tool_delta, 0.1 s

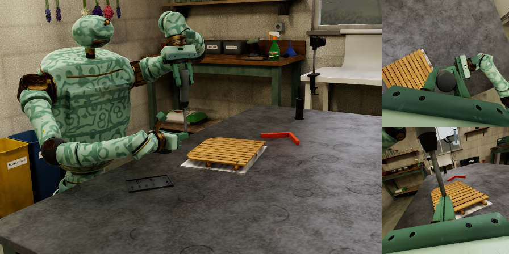R -41 417 1407, 64 11 76, 77 0 -64, 0. L -30 231 1410, 17 91 -39, -91 -1 -41, 34. Base. Camera 1314, -1 26 96, 100 4 0

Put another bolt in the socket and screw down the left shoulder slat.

R501500500500500500514 L500500500500500500490
